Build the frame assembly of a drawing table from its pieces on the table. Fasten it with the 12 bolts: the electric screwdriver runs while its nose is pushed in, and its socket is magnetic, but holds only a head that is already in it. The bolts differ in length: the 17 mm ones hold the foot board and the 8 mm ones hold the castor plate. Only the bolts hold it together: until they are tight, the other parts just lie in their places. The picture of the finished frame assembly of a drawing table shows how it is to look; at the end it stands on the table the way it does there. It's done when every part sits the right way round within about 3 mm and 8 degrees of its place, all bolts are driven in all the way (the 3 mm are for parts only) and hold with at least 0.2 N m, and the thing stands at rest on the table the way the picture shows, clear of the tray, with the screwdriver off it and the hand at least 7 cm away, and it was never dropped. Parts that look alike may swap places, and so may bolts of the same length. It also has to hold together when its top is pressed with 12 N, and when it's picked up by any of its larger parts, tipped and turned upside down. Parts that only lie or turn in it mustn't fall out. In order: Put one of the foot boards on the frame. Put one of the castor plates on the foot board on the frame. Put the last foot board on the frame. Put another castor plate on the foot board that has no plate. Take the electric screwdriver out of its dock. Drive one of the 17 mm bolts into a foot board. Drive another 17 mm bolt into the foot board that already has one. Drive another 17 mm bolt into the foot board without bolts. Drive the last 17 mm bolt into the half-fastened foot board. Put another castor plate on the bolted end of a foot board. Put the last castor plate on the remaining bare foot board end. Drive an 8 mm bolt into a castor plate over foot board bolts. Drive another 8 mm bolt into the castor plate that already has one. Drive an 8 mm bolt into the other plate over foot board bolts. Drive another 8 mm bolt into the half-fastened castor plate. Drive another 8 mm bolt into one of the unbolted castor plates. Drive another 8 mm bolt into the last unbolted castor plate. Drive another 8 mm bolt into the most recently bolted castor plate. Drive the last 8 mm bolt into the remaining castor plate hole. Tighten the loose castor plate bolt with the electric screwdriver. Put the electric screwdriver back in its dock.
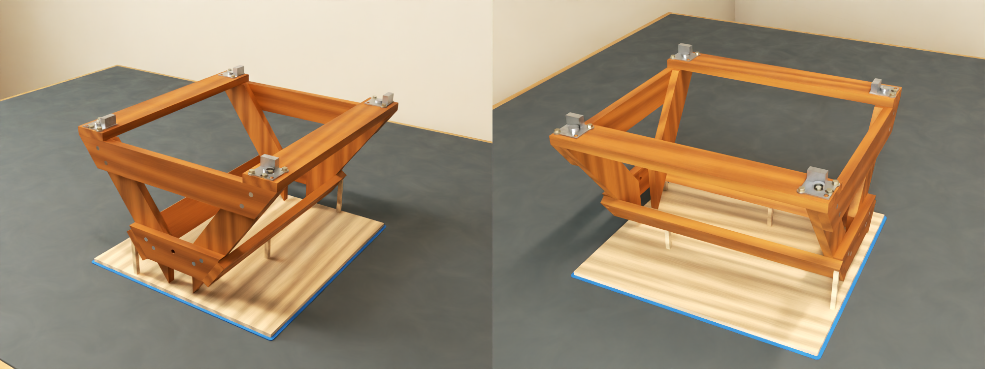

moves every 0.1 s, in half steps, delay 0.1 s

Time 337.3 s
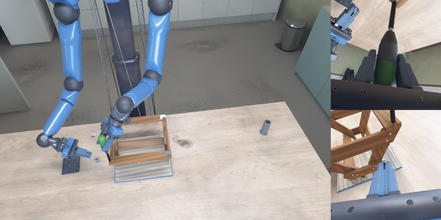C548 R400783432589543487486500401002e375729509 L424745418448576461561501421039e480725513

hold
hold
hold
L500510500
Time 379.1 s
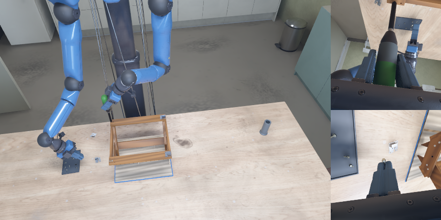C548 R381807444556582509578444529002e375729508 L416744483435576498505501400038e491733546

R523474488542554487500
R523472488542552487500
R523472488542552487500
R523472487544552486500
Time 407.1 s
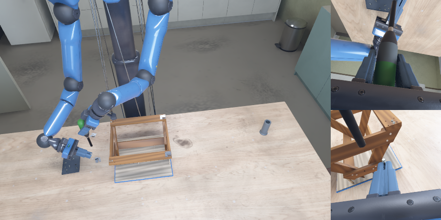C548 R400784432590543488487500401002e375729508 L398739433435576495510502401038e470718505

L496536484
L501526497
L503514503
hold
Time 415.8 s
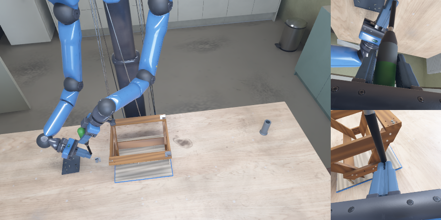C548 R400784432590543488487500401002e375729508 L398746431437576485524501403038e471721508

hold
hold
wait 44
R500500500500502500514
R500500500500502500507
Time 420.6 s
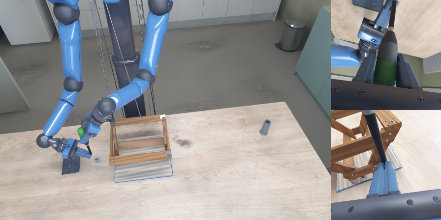C548 R400784432589543487486500401002e375729508 L398746431437576484525500403038e472721509

hold
hold
L500494500
L502486499
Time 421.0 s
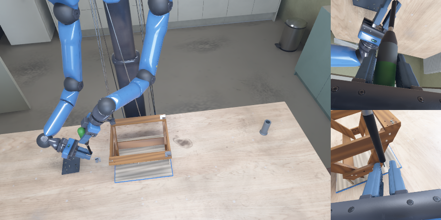C548 R400784431589543487486500401016e375729508 L398746431437576485525501403038e471721509

L503474501
L501458504
L504450516
L515460543502502499500
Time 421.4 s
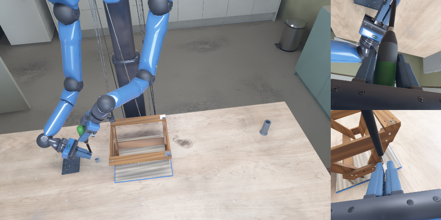C548 R400784431589543487486500401007e375729508 L398738432437576484525501403038e471721508

L527480573504502500500
L534490590504502500500
L538494595504502499500
L537494593
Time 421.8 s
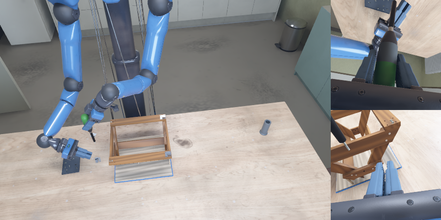C548 R400784432589543487486500401007e375729508 L405735450437577487524503403038e477727520

L537492591502502499500
L537490591
L537488591498502501500
L535490587496502501500
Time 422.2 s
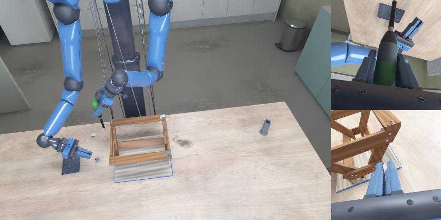C548 R400784432589543487486500401007e375729508 L413733467438577487523503403038e484732535

L532498580496502501500
L522516554
L509530529
L502532510
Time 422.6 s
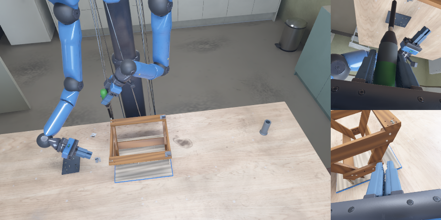C548 R401783432589543487486500401007e375729508 L419736482437576486522501403038e492734547

L501524502
L502512499
hold
L501498502
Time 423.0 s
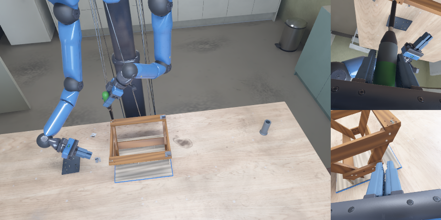C548 R400784431589543487486500401007e375729508 L419739482437576486522501403038e493734549

hold
hold
hold
hold
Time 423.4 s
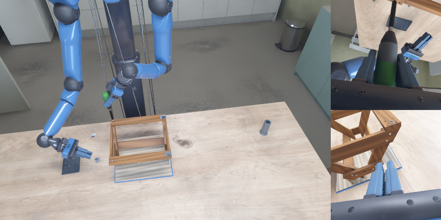C548 R400784432589543487486500401007e375729508 L419739482437576486522501403038e493734549

hold
hold
hold
hold
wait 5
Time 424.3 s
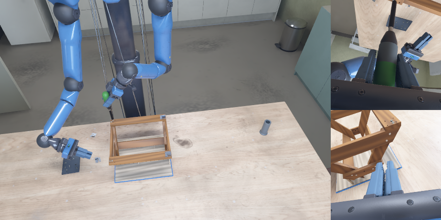C548 R400784432589543487486500401007e375729508 L419739482437576486522501403038e493734549

hold
hold
hold
hold
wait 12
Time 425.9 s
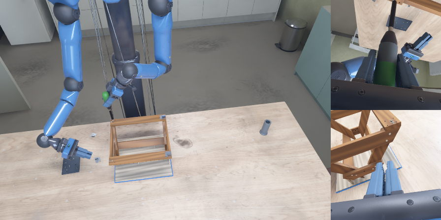C548 R400784432589543487486500401007e375729508 L419739482437576486522501403038e493734549

hold
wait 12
L500502500
L500504500
hold
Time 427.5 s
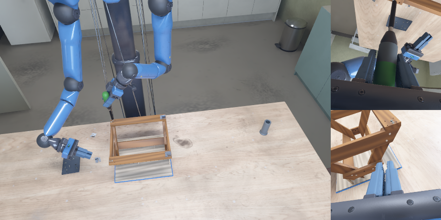C548 R400784432589543487486500401007e375729508 L419740482437576486522501403038e493734549

L500500500
L500502500
L500502500
L501502502
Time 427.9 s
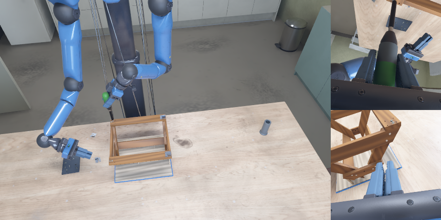C548 R400784432589543487486500401007e375729508 L419741482437576486522501403038e493734550

L501502502
L500502500
hold
hold
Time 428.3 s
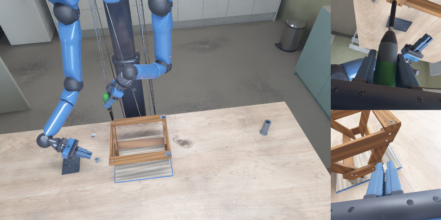C548 R400784432589543487486500401007e375729508 L419741482437576486522501403038e494734550

L503498501
hold
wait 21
L500500500
L500502500
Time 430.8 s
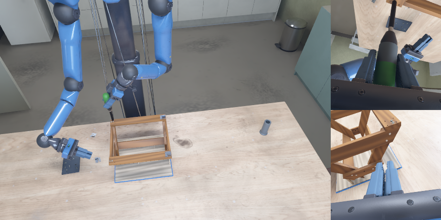C548 R400784432589543487486500401007e375729508 L419741482437576486522501403038e494734550

L500502500
L501502502
L499502503
L498502501
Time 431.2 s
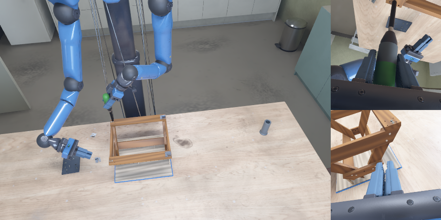C548 R400784432589543487486500401007e375729508 L419742482437576486522501403038e494734551

L500502500
hold
L503500501
hold
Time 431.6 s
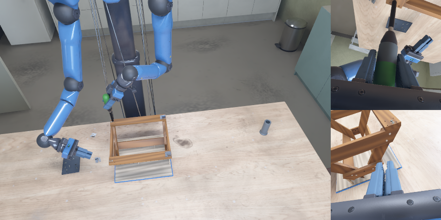C548 R400784432589543487486500401007e375729508 L419743482437576486522501403038e494734551

L501504502
L500510500
L500514500
L500512500
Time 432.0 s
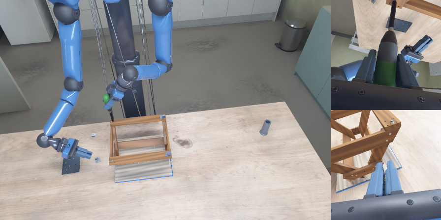C548 R400784432589543487486500401007e375729508 L419744482437576486522501403038e494733551

hold
hold
hold
hold
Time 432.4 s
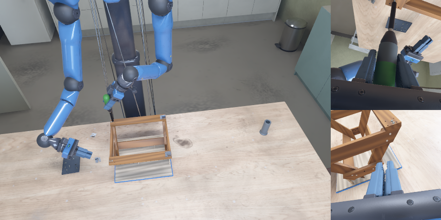C548 R400784432589543487486500401007e375729508 L419744482436576486522501403038e494734551

hold
hold
hold
hold
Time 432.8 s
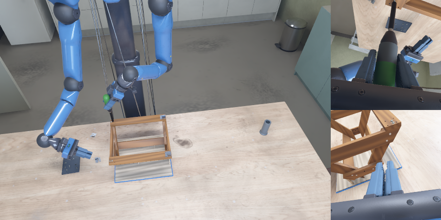C548 R400784432589543487486500401007e375729508 L419744482437576486522501403038e494734551

L498510501
hold
hold
hold
